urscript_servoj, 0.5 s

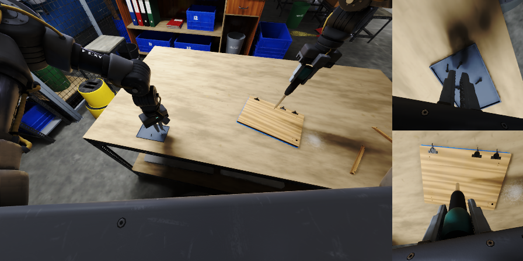R joints 126 40 -135 75 -76 36 -47, 569 -447 236, -3 9 -100, -26 -96 -8, 36. L joints 106 16 -129 108 -53 5 -147, 487 159 42, 0 0 -100, -56 83 0, 9. Torso joints 654. Base. Camera 121 -4 576, 54 -3 -84, -5 -100 0
servoj([2.1931, 0.7048, -2.3571, 1.3082, -1.3344, 0.6244, -0.8198]) # right
rq_move(173) # right
servoj([1.8556, 0.2825, -2.2511, 1.8858, -0.9215, 0.0902, -2.5742]) # left
rq_move(233) # left
set_torso([0.654])
set_base([0.000, 0.000, 0.0000])

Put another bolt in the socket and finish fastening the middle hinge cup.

servoj([2.1242, 0.7066, -2.4898, 0.9917, -1.3571, 0.6498, -0.7500]) # right
rq_move(255) # right
servoj([1.8531, 0.2831, -2.2522, 1.8853, -0.9202, 0.0877, -2.5754]) # left
rq_move(232) # left
set_torso([0.655])
set_base([0.000, 0.000, 0.0001])
